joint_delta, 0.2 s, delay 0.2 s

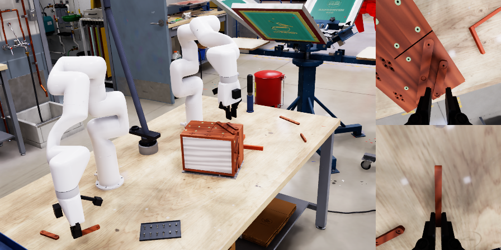R joints -37 6 -21 141 5 33 -130, 277 -681 64, 1 -1 -100, 92 -38 1, 8. L joints 21 -1 13 112 -3 70 17, 454 77 266, 2 5 -100, 31 95 5, 21. Camera 1299 -1315 907, -57 73 -39, 80 59 -7

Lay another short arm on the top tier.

R541324538630456488551493 L519538519419454591716511
